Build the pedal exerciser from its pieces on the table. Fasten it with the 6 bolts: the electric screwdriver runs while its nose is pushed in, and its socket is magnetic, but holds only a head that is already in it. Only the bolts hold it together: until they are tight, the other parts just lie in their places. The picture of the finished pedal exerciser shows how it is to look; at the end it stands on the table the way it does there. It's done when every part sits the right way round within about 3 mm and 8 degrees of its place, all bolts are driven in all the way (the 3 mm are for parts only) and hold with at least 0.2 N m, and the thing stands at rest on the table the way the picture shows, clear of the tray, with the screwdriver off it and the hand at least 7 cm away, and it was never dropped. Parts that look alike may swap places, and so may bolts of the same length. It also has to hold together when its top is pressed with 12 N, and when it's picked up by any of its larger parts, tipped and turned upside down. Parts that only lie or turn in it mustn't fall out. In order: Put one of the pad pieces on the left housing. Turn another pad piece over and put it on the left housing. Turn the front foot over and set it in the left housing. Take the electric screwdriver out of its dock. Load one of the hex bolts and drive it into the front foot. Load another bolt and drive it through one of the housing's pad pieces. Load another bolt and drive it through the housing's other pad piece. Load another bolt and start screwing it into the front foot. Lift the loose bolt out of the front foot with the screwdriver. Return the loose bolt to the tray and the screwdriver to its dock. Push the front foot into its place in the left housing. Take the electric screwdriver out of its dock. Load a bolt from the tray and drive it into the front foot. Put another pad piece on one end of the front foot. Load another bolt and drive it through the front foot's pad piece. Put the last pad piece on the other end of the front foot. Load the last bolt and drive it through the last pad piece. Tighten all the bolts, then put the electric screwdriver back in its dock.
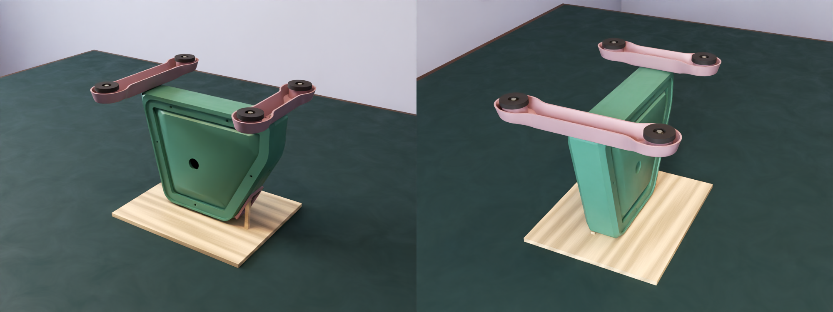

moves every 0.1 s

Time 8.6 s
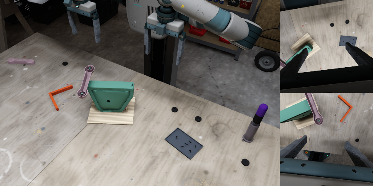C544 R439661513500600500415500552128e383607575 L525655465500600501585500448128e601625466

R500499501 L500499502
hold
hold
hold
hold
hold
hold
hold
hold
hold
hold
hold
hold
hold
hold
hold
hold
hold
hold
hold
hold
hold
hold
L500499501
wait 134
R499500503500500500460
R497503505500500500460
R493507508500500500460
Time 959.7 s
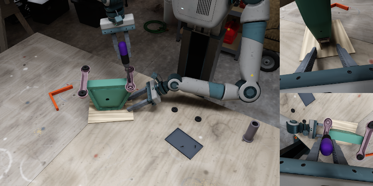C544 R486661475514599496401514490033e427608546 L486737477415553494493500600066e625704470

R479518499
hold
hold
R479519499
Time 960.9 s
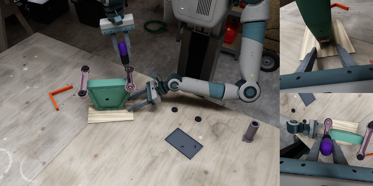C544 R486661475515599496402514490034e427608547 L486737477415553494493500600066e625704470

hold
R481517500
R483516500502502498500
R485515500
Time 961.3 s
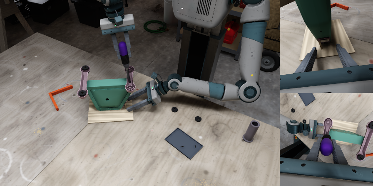C544 R486661475514599496402514490034e427608546 L486737477415553494493500600066e625705470

R486514500502502499500
R487512499
R487511499502502499500
R489509499
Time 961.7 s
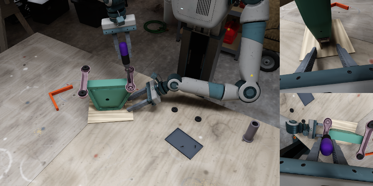C544 R486661475512599496401511490033e427608545 L486738477415553494493500600066e626705470

R490508499
R491507499502501498500
R493506499502501499500e500499500
R494505500
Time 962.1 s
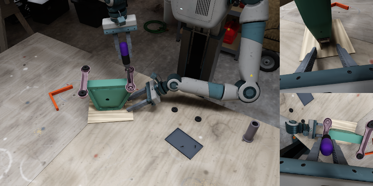C544 R487661475511599496401511491033e428607544 L486738477415553494493500600066e626705470

R495505499501501499500
R496505500501501499500
R497506500501501500500
R498505501501500501500
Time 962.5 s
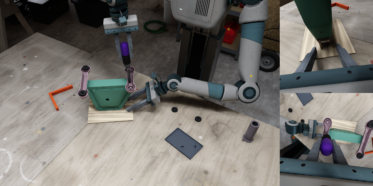C544 R487661475509600497401509491033e429605543 L486738477415553494494500600066e626705469

R499505501500500502500
R499505502500500502500
hold
hold
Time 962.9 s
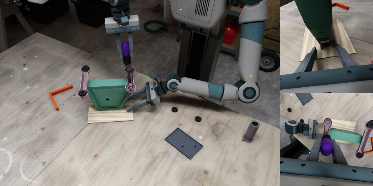C544 R488661475508600497401507491032e429605542 L486738477415553494494500600066e626705469

R497505501
hold
hold
hold
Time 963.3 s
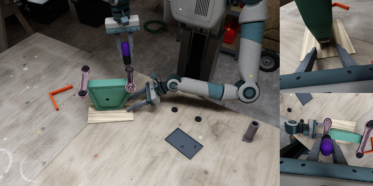C544 R488661475508600497401507491033e429605542 L485738476415553494494500600066e626705469

hold
hold
hold
hold
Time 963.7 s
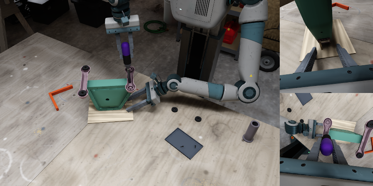C544 R488661475508600497401507491033e429605542 L485738476415553494493500600066e626705469

hold
hold
hold
hold
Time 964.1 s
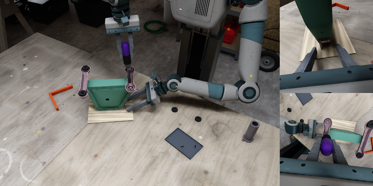C544 R488661475507600497401507491032e429605542 L485738476415553494493500600066e626705469

hold
hold
hold
hold
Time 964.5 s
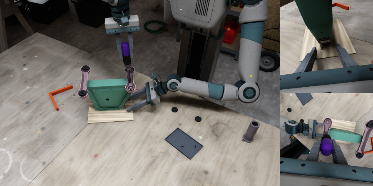C544 R488661475508600497401507491033e429605542 L486738476415553494493500600066e626705469

hold
hold
R497505501
hold
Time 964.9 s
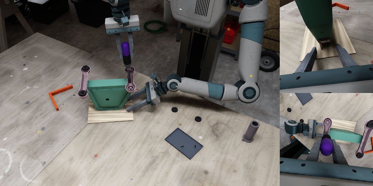C544 R488661475507600497401507491033e429605542 L486738476415553494493500600066e626705469

hold
hold
hold
R497505501
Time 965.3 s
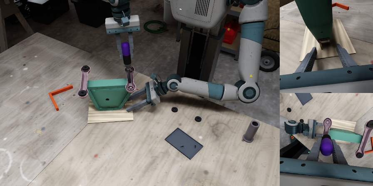C544 R488661475507600497401507491033e430605542 L486738476415553494493500600066e626705469

R497504501
hold
hold
hold
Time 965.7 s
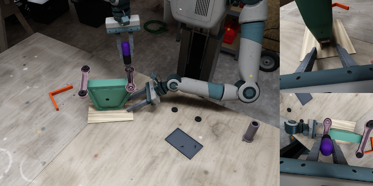C544 R488661475507600496401507491033e429605542 L486738476415553494493500600066e626705469

hold
hold
hold
hold
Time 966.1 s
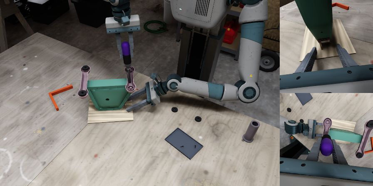C544 R488661475507600497401507491033e429605542 L486738476415553494493500600066e626705469

hold
hold
hold
hold
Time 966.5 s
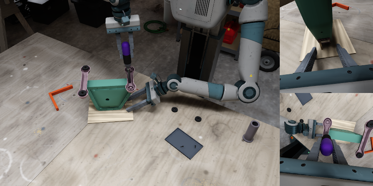C544 R488661475507600497401507491033e429605542 L486738476415553494493500600066e626705469

hold
hold
hold
hold
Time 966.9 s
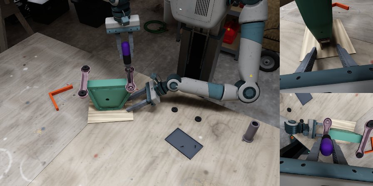C544 R488661475507600497401507491033e429605542 L486738476415553494493500600066e626705469

hold
hold
hold
hold
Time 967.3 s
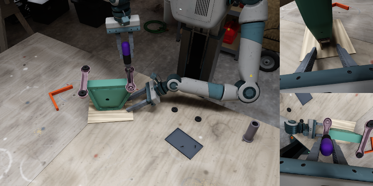C544 R488661475507600497401507491033e429605542 L486738476415553494493500600066e626705469

hold
hold
hold
hold
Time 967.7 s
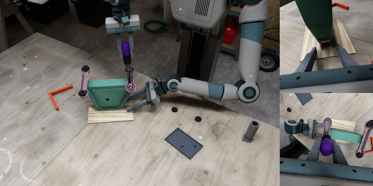C544 R488661475507600497401507491033e429605542 L486738476415553494493500600066e626705469

R496503500
R496501500
R496499500
R496499500501500499540
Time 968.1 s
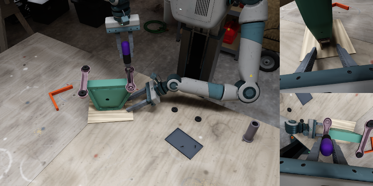C544 R488660475507600497401507491038e429604542 L486738476415553494493500600066e626705469

R497500500501500499540
R498500500500500499536
hold
hold
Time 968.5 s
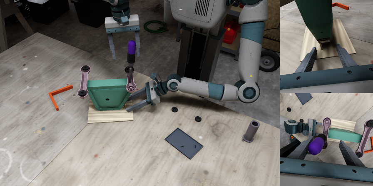C544 R488661475507600497401507491090e429604542 L485738476415553494493500600066e626705469

hold
R500500499
R502500499
R505500500
